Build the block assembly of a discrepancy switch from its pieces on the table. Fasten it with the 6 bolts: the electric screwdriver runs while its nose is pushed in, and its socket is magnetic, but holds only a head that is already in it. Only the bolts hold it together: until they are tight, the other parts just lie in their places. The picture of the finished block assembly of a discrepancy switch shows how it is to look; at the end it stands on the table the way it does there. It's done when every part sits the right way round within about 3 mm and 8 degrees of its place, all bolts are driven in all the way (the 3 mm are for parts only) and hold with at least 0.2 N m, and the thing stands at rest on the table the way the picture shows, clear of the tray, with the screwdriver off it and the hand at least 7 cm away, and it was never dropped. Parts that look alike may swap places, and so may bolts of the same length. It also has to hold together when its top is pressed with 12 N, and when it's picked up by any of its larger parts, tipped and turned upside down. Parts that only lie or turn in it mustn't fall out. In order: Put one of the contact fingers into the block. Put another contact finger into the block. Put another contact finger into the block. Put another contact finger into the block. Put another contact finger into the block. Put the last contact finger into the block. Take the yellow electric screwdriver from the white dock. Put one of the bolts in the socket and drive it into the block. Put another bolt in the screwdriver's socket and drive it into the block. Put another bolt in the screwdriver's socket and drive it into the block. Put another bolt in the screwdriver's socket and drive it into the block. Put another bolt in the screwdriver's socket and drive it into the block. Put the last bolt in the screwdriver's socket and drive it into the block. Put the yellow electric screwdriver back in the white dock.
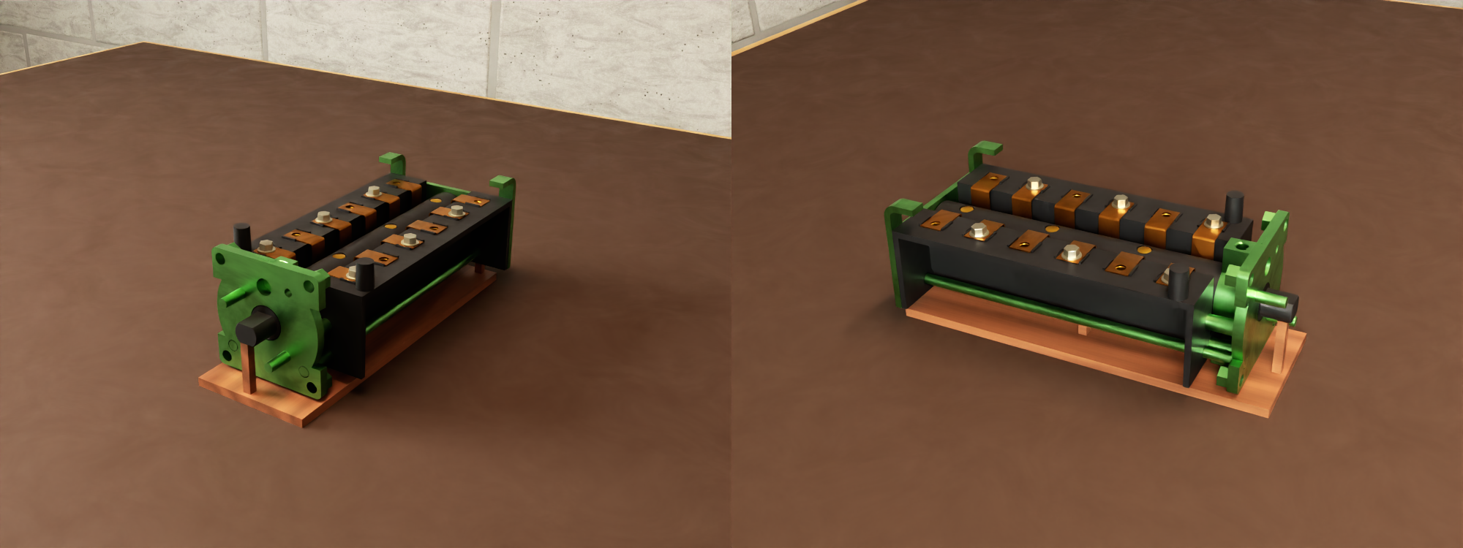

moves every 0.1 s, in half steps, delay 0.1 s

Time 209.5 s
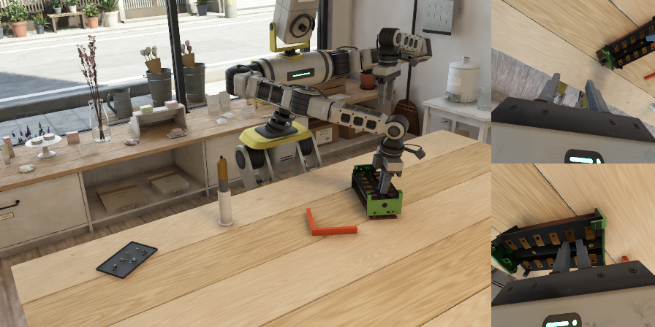C523 R597671588491599511504511401013e540605618 L614620658500600500434500425049e658587711

hold
hold
R500504496
hold
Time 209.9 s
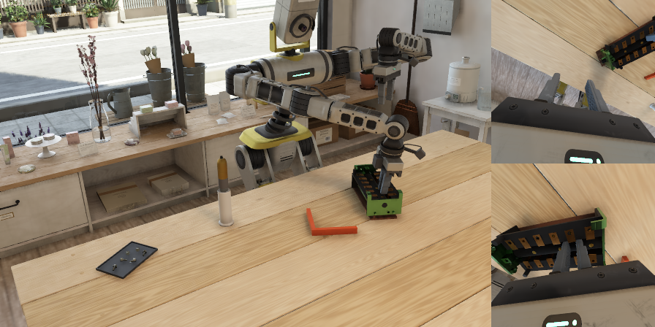C523 R597671588491599511504511401013e540605618 L615620658500600500434500425049e658587711

hold
R500504496
hold
hold
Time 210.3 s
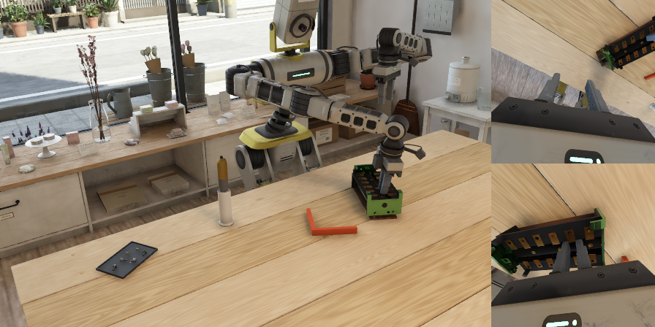C523 R597671588491599511504511401013e541605618 L615620658500600500434500425049e658587711

hold
hold
hold
R500504498498500500515
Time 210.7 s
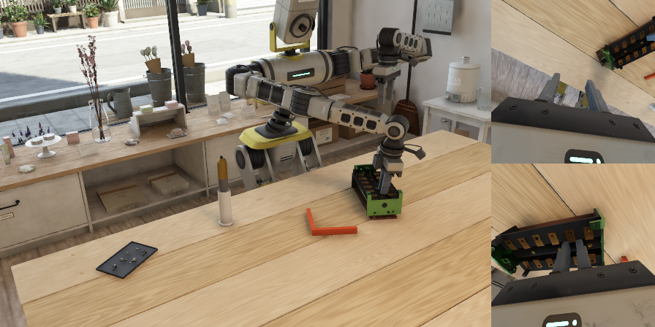C523 R597671588491599511504511401013e541606619 L615620658500600500434500425049e658587711

R500504498500500500506
hold
R500498500
R500494498
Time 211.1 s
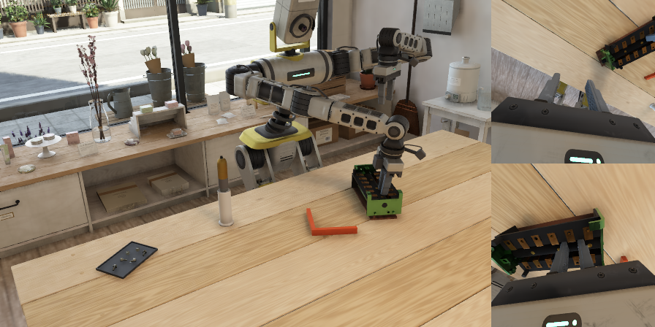C523 R597671588491599511504511401019e541606619 L615620658500600500434500425049e658587711

R500484498
R498474498
R498468500
R500468500
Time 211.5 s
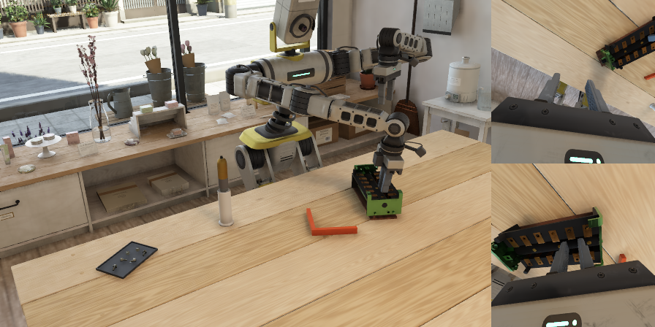C523 R597668587491599511504511401019e540604617 L615620658500600500434500425049e658587711

R500476500
R500488502
hold
hold
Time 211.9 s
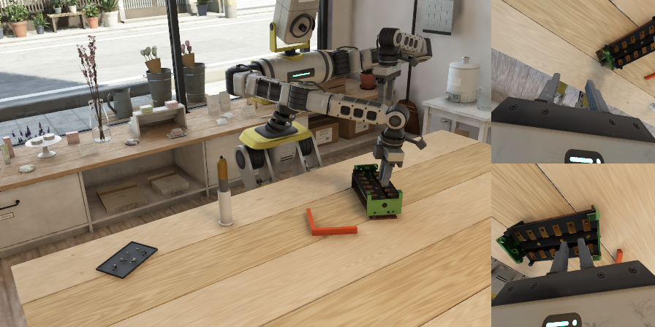C523 R597663587491599511504511401019e539601616 L615620658500600500434500425049e658587711

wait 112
R500496500
R498478500498502500500
R490458499498506500503
R472444501498510500500
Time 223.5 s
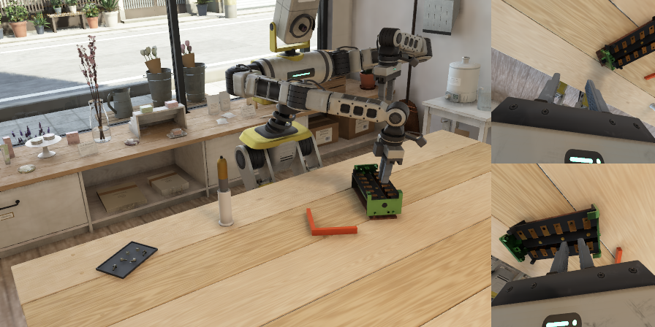C523 R597659588491599510503510401019e538599615 L615620658500600500434500425049e658587711

R456442507496514498495
R437446509496518498500
R421450512496520498500
R413456513496520498500
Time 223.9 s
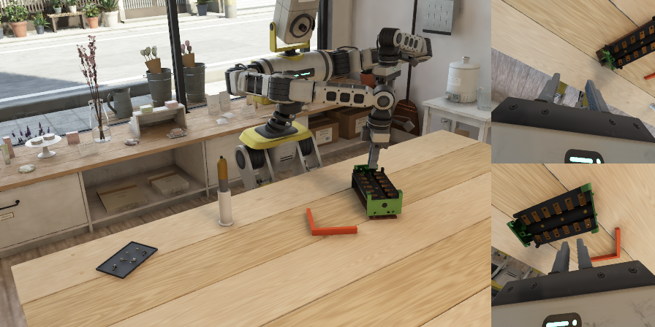C523 R585648589493599508492507401015e523590605 L615620658500600500434500425049e658587711

R409462514496520498500
R407466514498520500500
R405466512498518500500
R405466514498518498503
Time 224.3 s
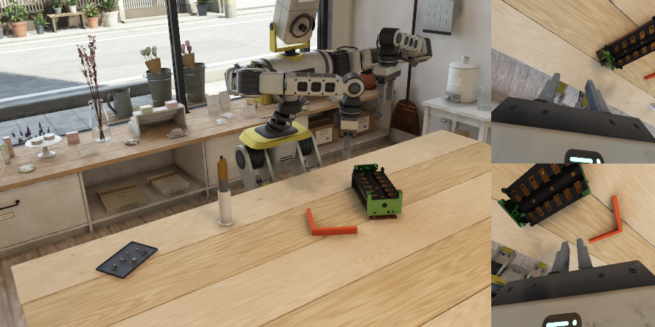C523 R566639592495600505477504403015e500582599 L615620658500600500434500425049e658587711

R405468516498518498500
R407470516498516500494
R409470516498516500500
R409470516498516498500e406490524
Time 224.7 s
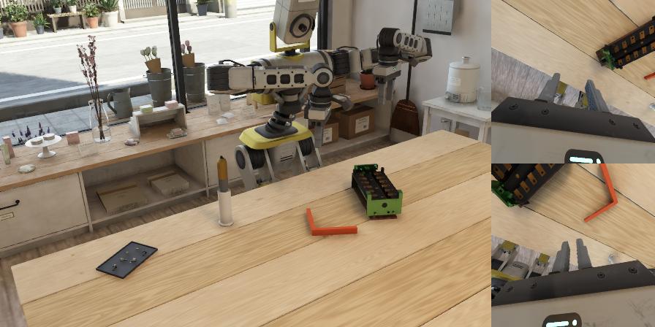C523 R546632596498600503465502406012e478579599 L615620658500600500434500425049e658587711

R405470514498516498500
R405468516498514500500
R407464518500512500500
R415466515500510500500
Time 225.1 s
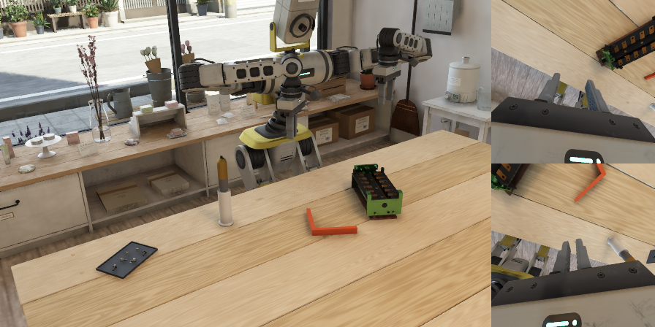C523 R526625599499600501455500411012e457578606 L615620658500600500434500425049e658587711

R423472510500508500500
R440480506500506500500
R460486502
R480492500500502502500
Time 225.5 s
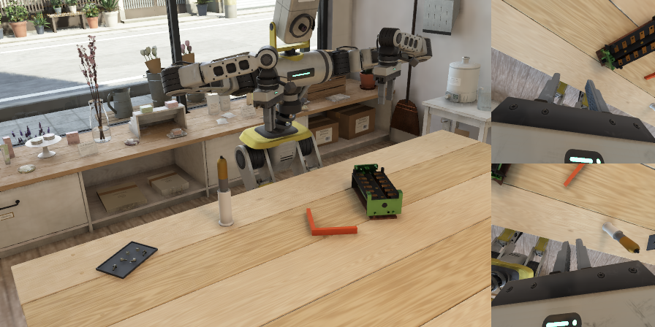C523 R512620601501600500450500413012e442582614 L615620658500600500434500425049e658587711

hold
R500500500500500500500
hold
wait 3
B496500500
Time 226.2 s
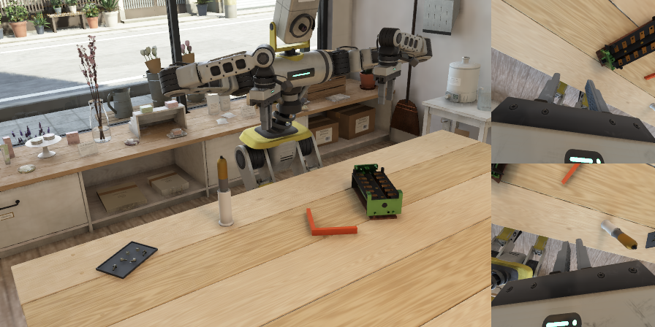C523 R509619602500600500450500414012e441583615 L615620658500600500434500425049e658587711

B484500500
B472500500
B468500500
B477500500
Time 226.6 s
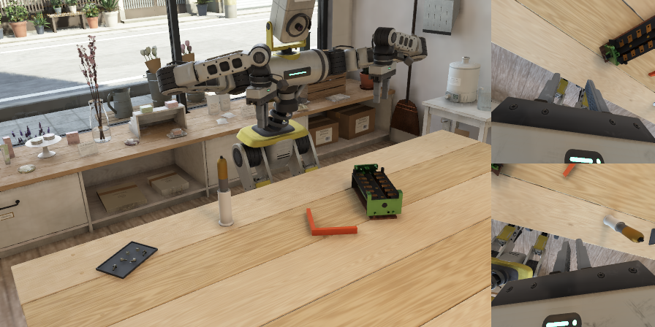C523 R506619607500600500450500414012e438583620 L612620663500600500434500425049e656587717

L502502498 B491500499
R500502496 L501504494 B500500495
R492502499500502500500 L497502490500502500500 B502500488
R482500504500506500500 L491500487500504500500 B501500481
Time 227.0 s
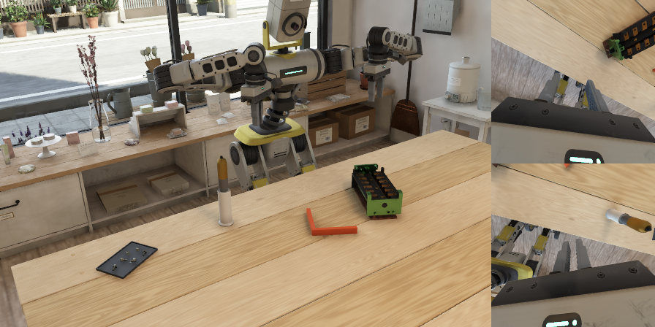C523 R502619612500600500449500414012e434583627 L608620668500600500433500426049e653587721

R479500506500506500500 L488498485500506500500 B500500474
R479500506500506500500 L490500483500506500500 B500500468
R479500506500506500500 L488500483500506500500 B500500461
R479500506500506500500 L486500483500506500500 B500500455
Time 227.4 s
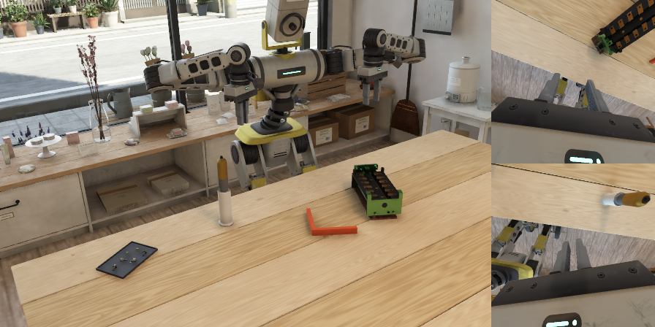C523 R491619616500600500440500420012e425585636 L602620659500600500425500433049e651586708

R479500508500506500500 L486500485500506500500 B500500449
R479500510500506500500 L487500487500506500500 B500500444
R481500510 L487500487500506500500 B500500439
R485500508500504500500 L487500489 B500500434
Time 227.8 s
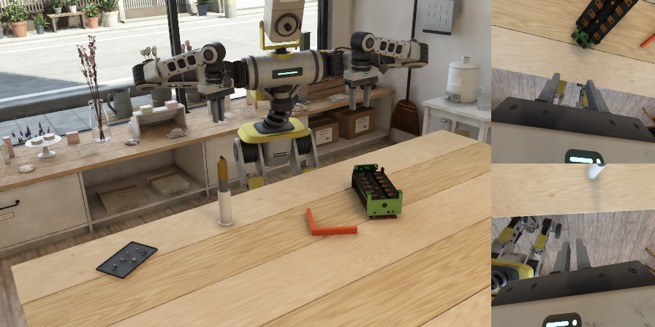C523 R469619626500600500423500436012e410587656 L587620643500600500412500452049e646586684

R487500507500506500500 L489500491500504500500 B500500430
R487500509 L489500491500504500500 B500500426
R489500511500504502500 L489500493500504500500 B500500423
R491500509 L489500495498504500500 B500500421
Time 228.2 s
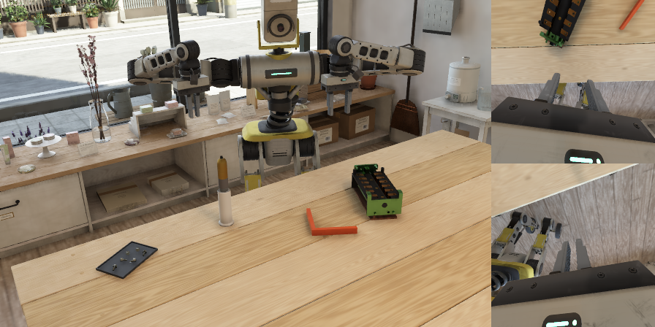C523 R450619640500600500411500454012e399589685 L569620632500600500404500472049e634586657

R493500507500502500500 L492500497 B500500419
R495500507 L492500499500502500500 B500500417
R497500506502502500500 L494500499500502500500 B500500416
R496500504 L496500498 B500500416
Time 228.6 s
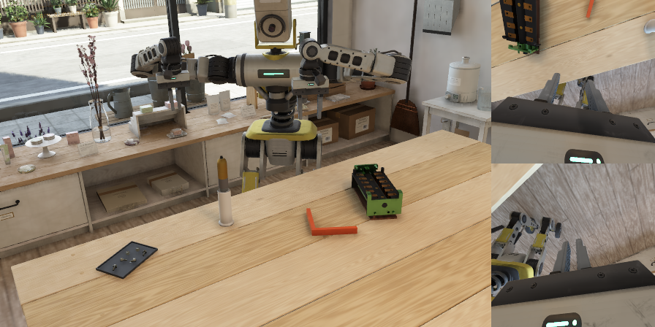C523 R430619666500600500402500482012e394590719 L541620623500600500400500502049e613585631

B500500416
B500500417
B500500418
R502500498 L504500502 B500500420
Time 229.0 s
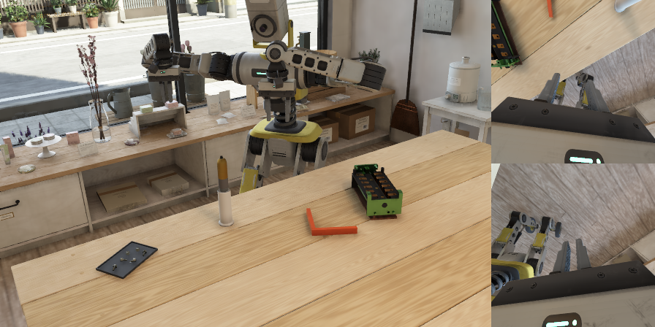C523 R420619689500600500400500505012e399590753 L519620621500600500403500524049e588585612

R503500494500498500500 L506500499e508494503 B500500423
R503500492 L508500499500498500500 B500500427
R501500490500498500500 L510500497500496500500 B500500430
R501500488500498500500 L510500497500496500500 B500500434
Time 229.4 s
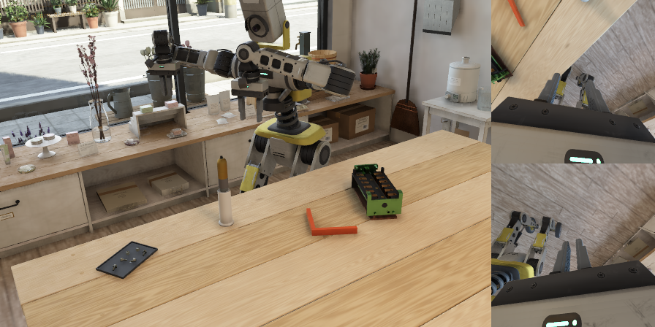C523 R417619716500600500405500530012e410590780 L495620626500600500412500548049e563585600

R500500486500496500500 L512500497500496500500 B500500439
R499500486500496500500 L514500497500496500500 B500500444
R498500484500496500500 L513500495500496500500 B500500449
R498500482500496500500 L513500493500496500500 B500500455
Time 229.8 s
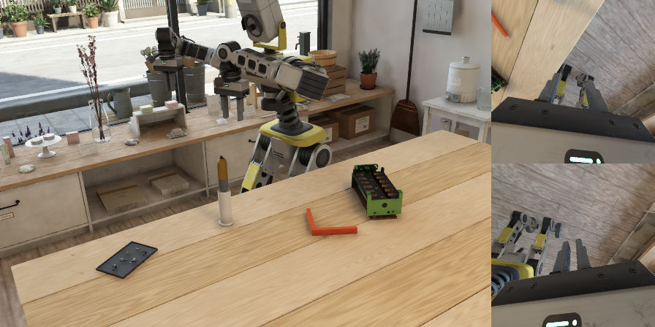C523 R417619731500600500410500543012e422589799 L483620631500600500419500559049e542585595

R498500480500494500500 L515500492500496500500 B500500461
R498498480500494500500 L517500490500494500500 B500500468
R496498478500494500500 L517500490500494500500 B500500474
R495500476500494500500 L517500490500494500500 B500500481
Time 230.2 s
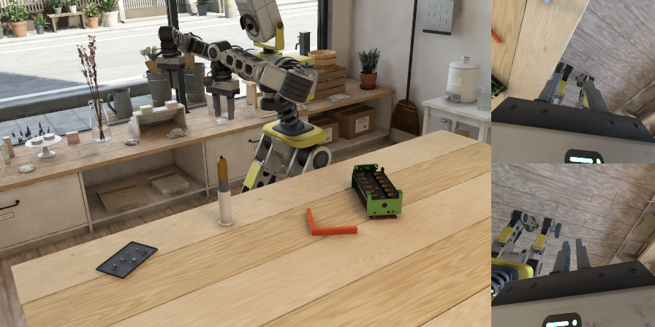C523 R419619741500600500414500550012e430587808 L475620635500600500425500566049e531585593

R496500478500494500500e490484485 L517500490500494500500 B500500488
R496500478500494500500 L519500490500494500500
R497500476500494500500 L519500490500494500500 B504500499
R498502482500496500500 L513500491500496500500 B513500500
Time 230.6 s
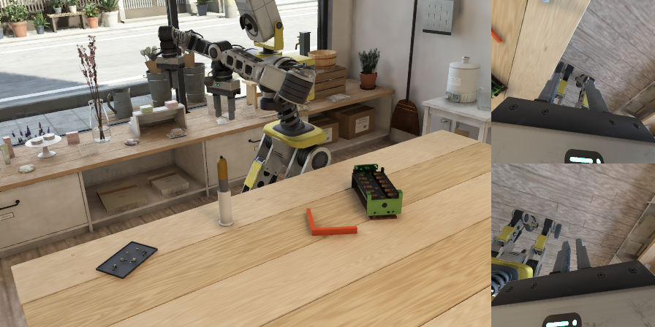C523 R418619740500600500413500550012e431584808 L476620635500600500425500566049e530586592

R497500488 L505500493 B524500500
R495500494500498500500 B534500500
R498502496 L502502498500498500500 B542499500
R498502498 L500502498 B549499499
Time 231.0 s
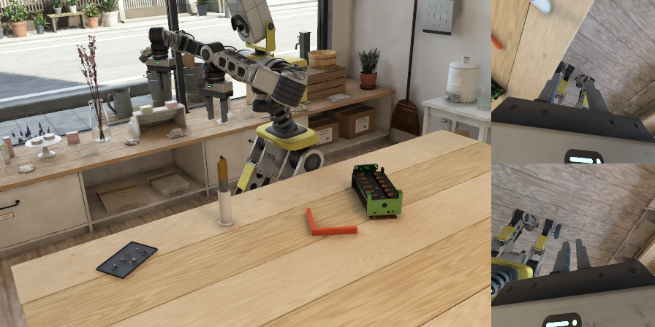C523 R408619731500600500412500547012e421583801 L468620628500600500423500564049e525586587

B556500499
B561501500
R500500498 L500500498 B565500500
B567500499
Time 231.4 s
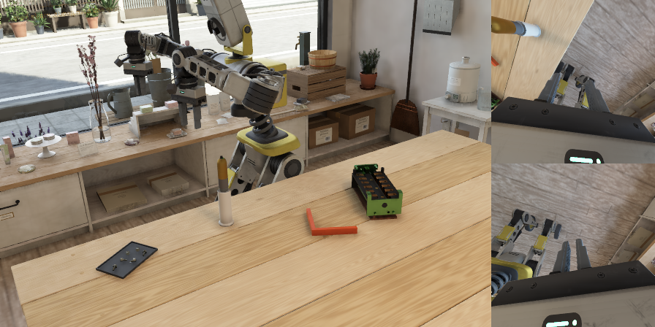C523 R390619720500600500412500547012e401583789 L450620617499600500423500564049e505586575

B568500499
B567500500
B564500500
B560500500
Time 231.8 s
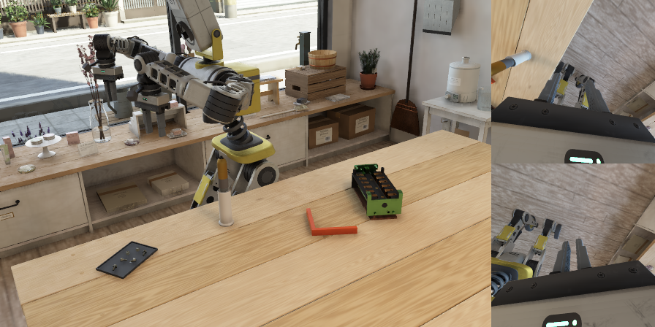C523 R361619703500600500412500547012e375583774 L421620600500600500423500564049e479586560

B555500500
B548500500
B540500499
B532500499
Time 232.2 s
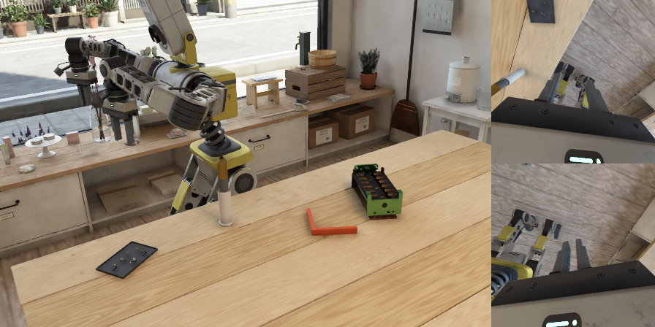C523 R341619692500600500412500547012e354583762 L401620588500600500423500564049e458586547

B522500500
B512500500
L502500502500500500500 B504500501
R502498498 L504500500 B500500506
